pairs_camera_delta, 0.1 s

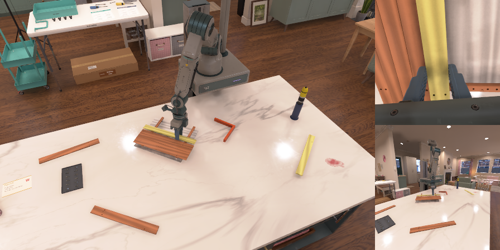R -47 56 1351, -4 80 60, 40 -54 74, 31. Base. Camera 1047, -1 -71 -70

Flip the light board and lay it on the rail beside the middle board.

position x=-1 y=+3 z=+4 rotation rx=+0.0 ry=+0.0 rz=+0.0 grip=-5 | base forward=+0 left=+0 turn_left=+0.0
